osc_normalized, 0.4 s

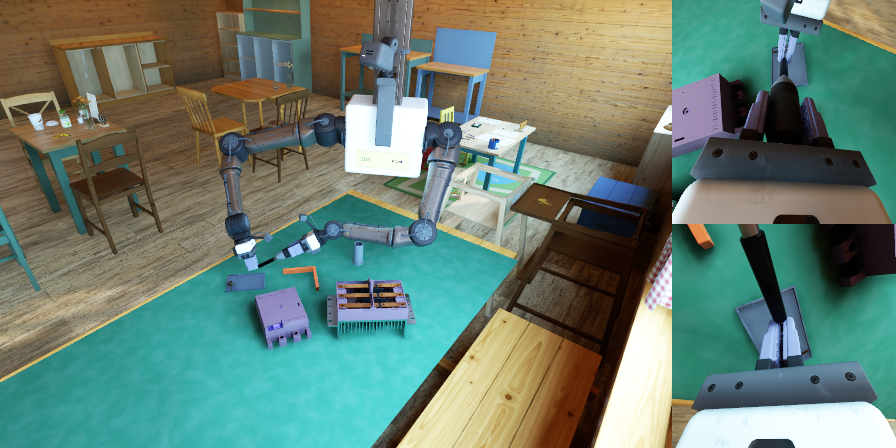R 420 -443 76, 25 34 -91, 93 16 32, 4. L 368 -294 138, 32 -85 -42, -92 -18 -34, 37. Base. Camera 1560 101 1024, -84 -16 -53, -19 98 0

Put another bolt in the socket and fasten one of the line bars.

[-0.001, 0.014, 0.009, 0.000, 0.000, 0.000, 0.92, 0.000, 0.000, 0.000, 0.000, 0.000, 0.000, 0.99, 0.000, 0.000, 0.000]
